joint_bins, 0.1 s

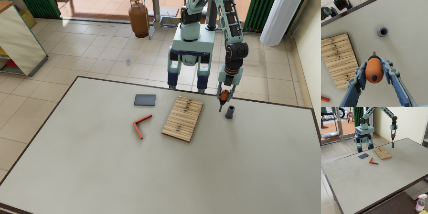R joints -29 35 -4 88 2 56 34, 520 249 251, 1 1 -100, 15 99 1, 37. Torso joints 409. Base. Camera 1201 130 1025, -57 -20 -80, -23 97 -8

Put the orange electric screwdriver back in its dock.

121 126 129 131 127 126 136 50 128 128 128 128
